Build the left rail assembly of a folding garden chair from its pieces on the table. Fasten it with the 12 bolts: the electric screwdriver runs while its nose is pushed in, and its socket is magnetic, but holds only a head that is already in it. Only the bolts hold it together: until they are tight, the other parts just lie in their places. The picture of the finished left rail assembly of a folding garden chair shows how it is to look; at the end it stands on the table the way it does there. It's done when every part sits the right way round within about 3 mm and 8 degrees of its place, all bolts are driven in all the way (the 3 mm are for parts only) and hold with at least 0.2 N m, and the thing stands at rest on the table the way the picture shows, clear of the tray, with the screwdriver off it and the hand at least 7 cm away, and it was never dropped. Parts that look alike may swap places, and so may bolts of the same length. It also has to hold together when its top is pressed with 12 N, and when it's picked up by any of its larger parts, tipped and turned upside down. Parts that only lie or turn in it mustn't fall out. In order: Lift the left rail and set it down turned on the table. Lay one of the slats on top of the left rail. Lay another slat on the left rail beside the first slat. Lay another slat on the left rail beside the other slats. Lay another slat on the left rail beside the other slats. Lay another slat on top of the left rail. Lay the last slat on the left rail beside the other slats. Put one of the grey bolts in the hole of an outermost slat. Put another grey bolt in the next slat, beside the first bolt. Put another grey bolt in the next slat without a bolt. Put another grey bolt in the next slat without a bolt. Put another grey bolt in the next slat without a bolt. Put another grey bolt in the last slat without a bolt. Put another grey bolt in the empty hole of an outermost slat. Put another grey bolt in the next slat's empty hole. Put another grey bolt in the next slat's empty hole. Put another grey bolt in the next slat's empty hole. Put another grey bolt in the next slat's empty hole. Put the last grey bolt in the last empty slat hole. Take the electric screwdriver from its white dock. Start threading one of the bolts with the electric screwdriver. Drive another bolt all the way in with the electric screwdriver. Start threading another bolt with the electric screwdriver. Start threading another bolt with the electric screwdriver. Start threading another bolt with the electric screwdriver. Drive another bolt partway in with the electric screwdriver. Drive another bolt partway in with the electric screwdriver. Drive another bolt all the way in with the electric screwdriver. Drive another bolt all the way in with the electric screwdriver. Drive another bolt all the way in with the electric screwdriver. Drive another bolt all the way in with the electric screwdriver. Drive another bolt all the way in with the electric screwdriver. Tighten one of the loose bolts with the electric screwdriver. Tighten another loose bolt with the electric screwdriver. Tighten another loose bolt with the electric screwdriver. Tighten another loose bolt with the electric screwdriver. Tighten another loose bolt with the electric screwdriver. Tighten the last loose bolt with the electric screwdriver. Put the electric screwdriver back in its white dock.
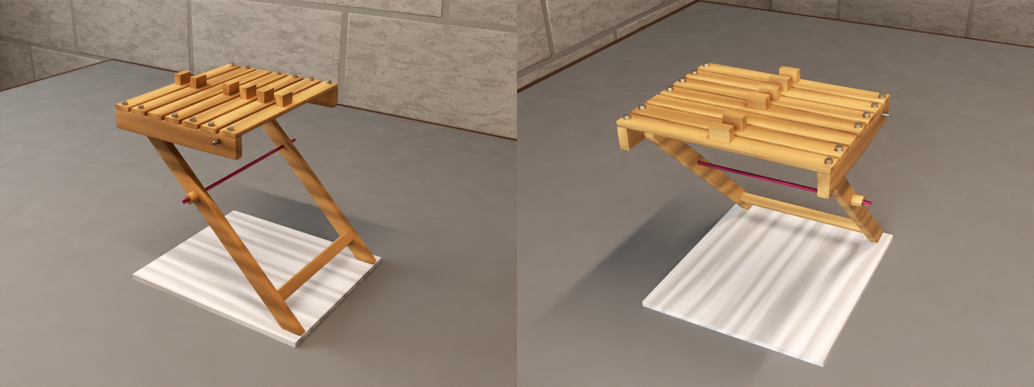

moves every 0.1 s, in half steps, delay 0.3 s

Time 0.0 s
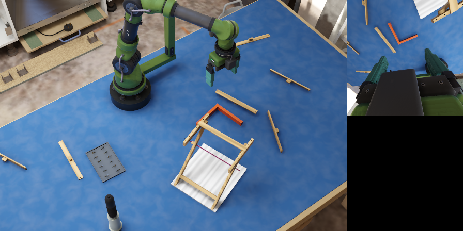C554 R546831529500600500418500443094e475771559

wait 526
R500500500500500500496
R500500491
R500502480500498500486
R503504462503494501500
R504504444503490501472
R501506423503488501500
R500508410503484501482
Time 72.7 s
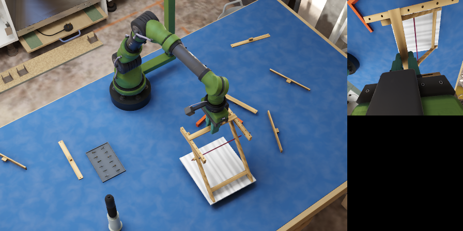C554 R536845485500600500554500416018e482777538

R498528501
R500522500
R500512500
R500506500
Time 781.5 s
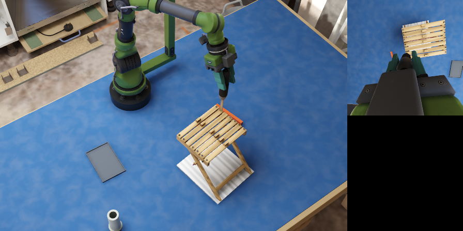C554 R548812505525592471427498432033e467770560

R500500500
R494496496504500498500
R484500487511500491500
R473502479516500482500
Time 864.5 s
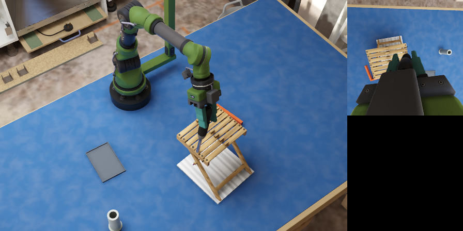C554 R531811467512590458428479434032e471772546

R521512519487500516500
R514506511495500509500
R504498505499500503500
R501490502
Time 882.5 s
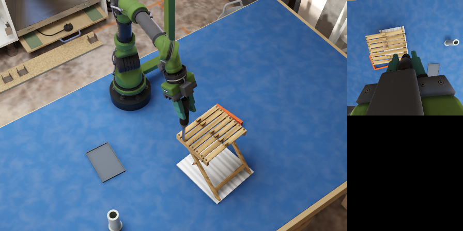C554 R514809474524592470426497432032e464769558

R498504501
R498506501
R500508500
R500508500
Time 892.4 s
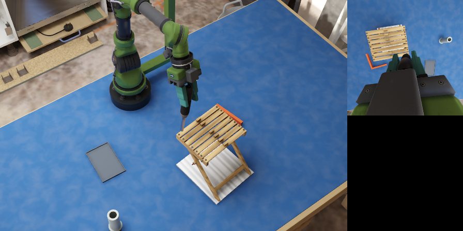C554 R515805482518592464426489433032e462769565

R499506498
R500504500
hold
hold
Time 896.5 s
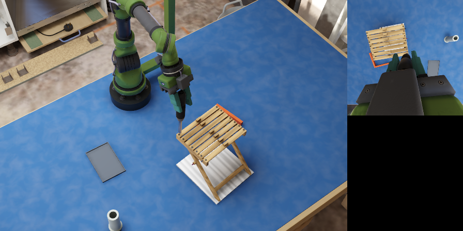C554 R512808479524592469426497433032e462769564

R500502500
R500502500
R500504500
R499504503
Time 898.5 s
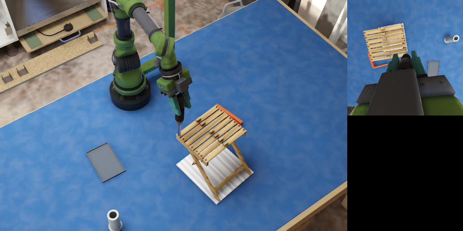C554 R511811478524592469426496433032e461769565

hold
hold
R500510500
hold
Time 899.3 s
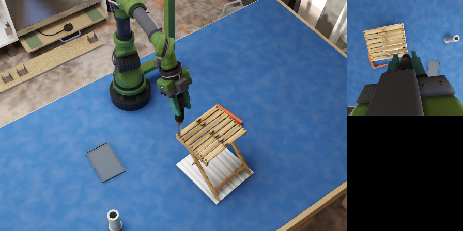C554 R511811478524592469426496433032e461769565

hold
hold
R499508498
hold
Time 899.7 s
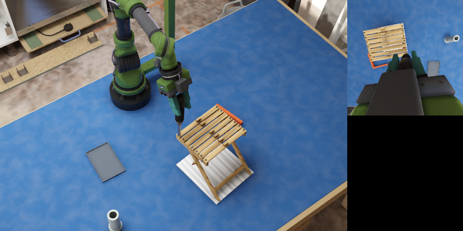C554 R511811478524592469426496433032e461769565

hold
hold
hold
hold
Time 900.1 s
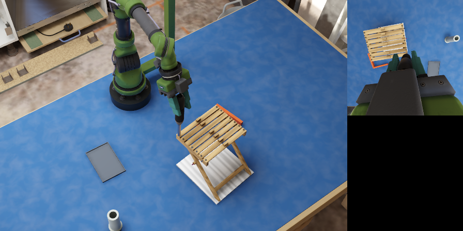C554 R511811478524592469426497433032e461769565

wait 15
R499504498
R499498498500502500500
R503496503497502503500
R515500513490502511500
R528502525483500521500
R535504531477500527500
R537508534475500528500
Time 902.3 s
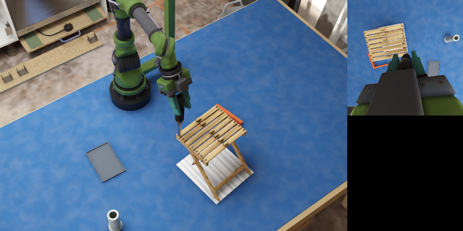C554 R511811479523592468425496434032e461769565

R536512532475500528500
R535514531477500527500
R532516528481500526500
R525512522485500520500
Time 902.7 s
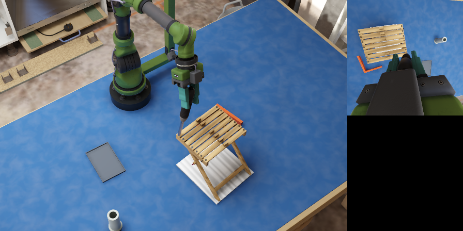C554 R518812485506588453428472437032e461769568

R515504513491500510500
R507496506497500503500
R503490501
R500486500
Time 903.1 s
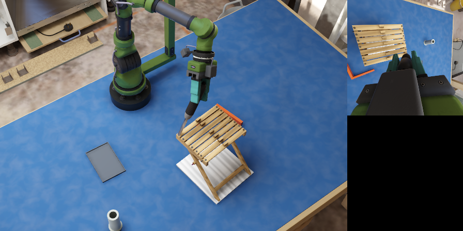C554 R525815491491580440435450443032e464769566

R497478499
R493470488500504500500
R483460470501512497500
R468464446501520493500
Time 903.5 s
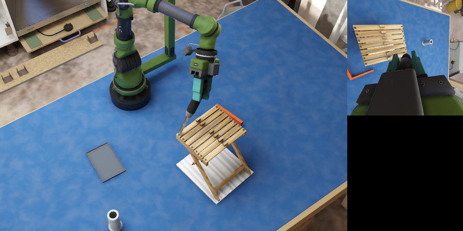C554 R526813491490579439436448443032e464769565

R452478425502530490500
R440498413503536488500
R436508412505540487500
R433514416506542484500e506508443
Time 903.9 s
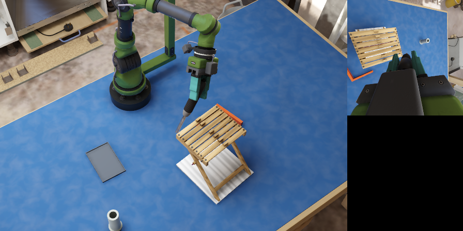C554 R522806485487580441430450448032e465769562

R431520421506542484500
R427526423505542482500
R430528424507542482500
R426530425505542482500
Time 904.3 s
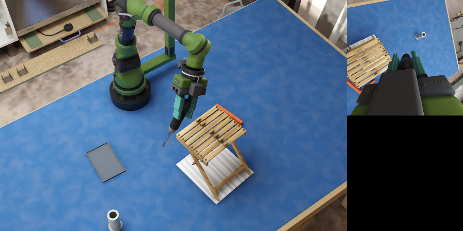C554 R509808467479584450413461469032e468771552

R425530428502540484500
R424528431500538485500
R420526432499536487500
R417526434497536488500
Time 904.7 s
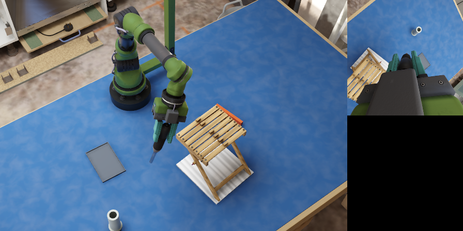C554 R493814450477589462403474497032e468774539

R416526436495534489500
R412526438493532490500e471530449
R413526440493532488500
R418532446493530490500
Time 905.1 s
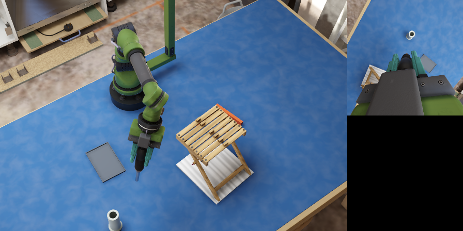C554 R476820435477592468404485524032e465779527

R433540457492524492500
R455542472494516496500
R479534487497508497500
R497522497
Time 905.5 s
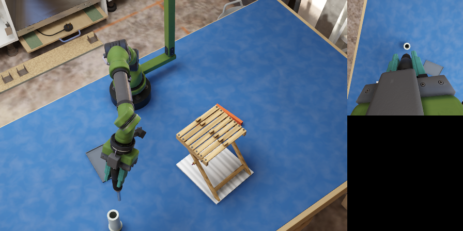C554 R457826422477592469412494547032e460787516

R503510501
hold
hold
hold
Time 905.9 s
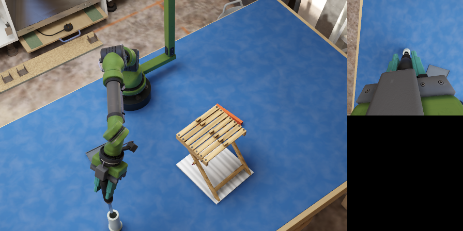C554 R451834418477592468416498554032e457789514

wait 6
R500498500502500499500
hold
hold
hold
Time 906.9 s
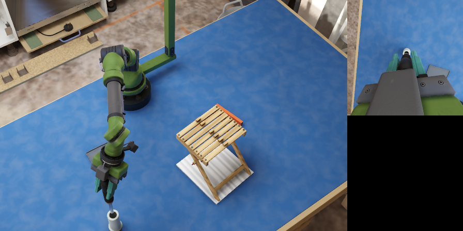C554 R451834418477592468416498554032e457788514

R500500500
R500506500
R502516499
R502528499
R501536502
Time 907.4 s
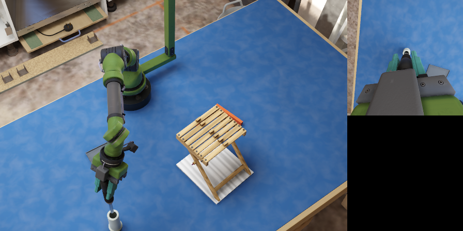C554 R451835418478592469416498554032e457789513

R501542502
R500544500
R500546500
R501546502
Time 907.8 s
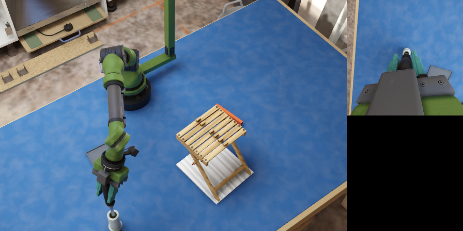C554 R452841418477592469416498554032e457789514

R501546502
R500544500
R500534500
R501524502
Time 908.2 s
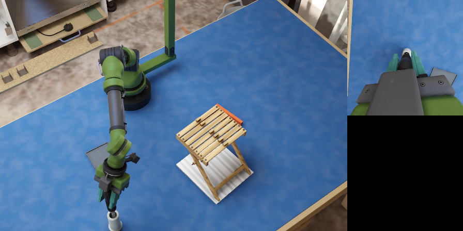C554 R452852418478592469416498554032e456789513

R501514502
R498512501
R500508500
R500506500
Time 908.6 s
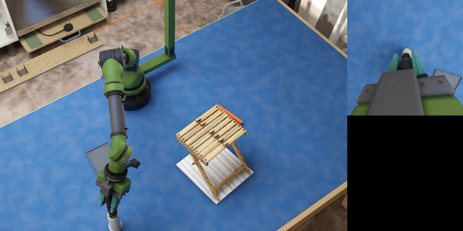C554 R452859418478592469416498554032e456790512

R501504502
hold
R501502502
hold
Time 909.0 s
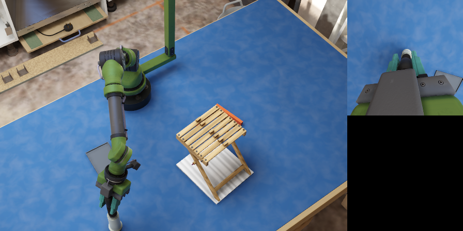C554 R452860418477592468416498554032e456790512

hold
hold
hold
R501502502502500499520
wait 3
R500500500500500500500
R501494502
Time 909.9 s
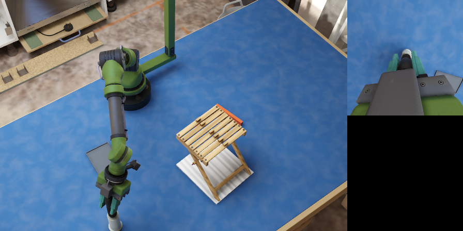C554 R452861418477592468416498554037e456791512

R502484506
R507468512
R513454516e500482520
R514446518
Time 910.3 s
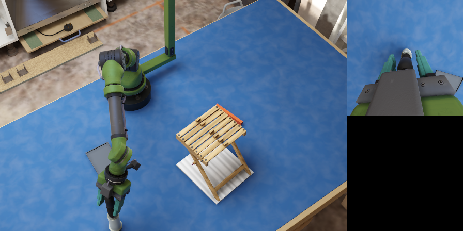C554 R452860418478592469416498554052e456790512

R512444519500500500505
R513440520
R510436524500500500506
R507436525
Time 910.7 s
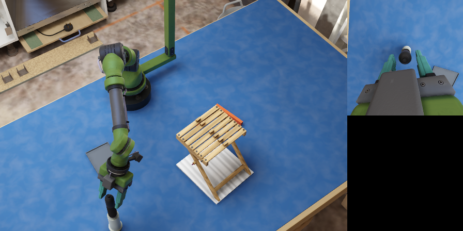C554 R454852421478592468416498554052e456787516

R505440526
R503454523
R500472515
R499488507500500500505
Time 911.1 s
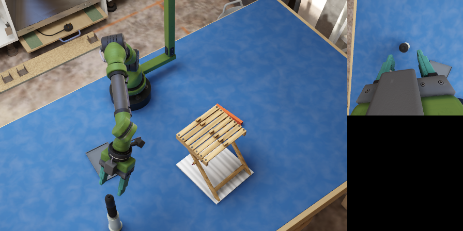C554 R456838426478592468416498554058e458782522

R501496502
R500500500500500500497
hold
hold
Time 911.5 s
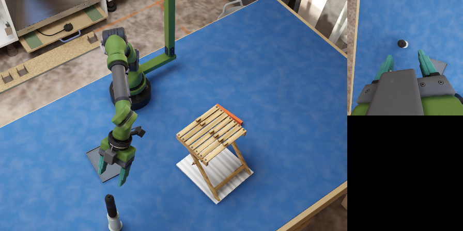C554 R456831430478592468416498554063e458780525

hold
hold
hold
hold
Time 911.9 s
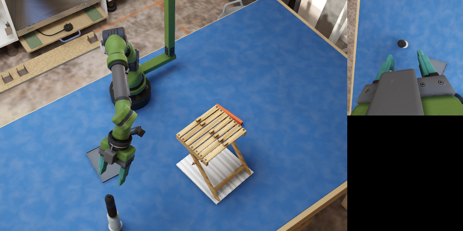C554 R456831430478592468416498554060e458780525

hold
hold
hold
hold
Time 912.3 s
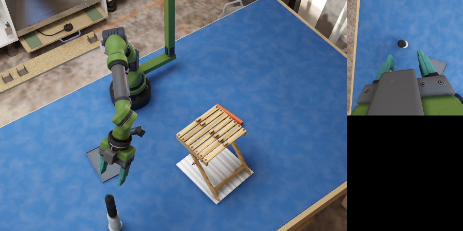C554 R456831430478592468416498554060e458780525

hold
hold
hold
hold
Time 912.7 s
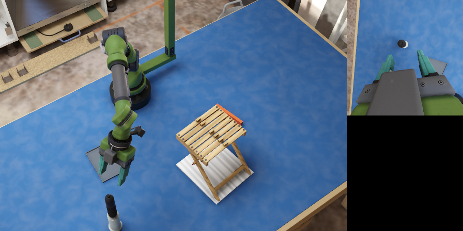C554 R456831430478592468416498554060e458780525

done
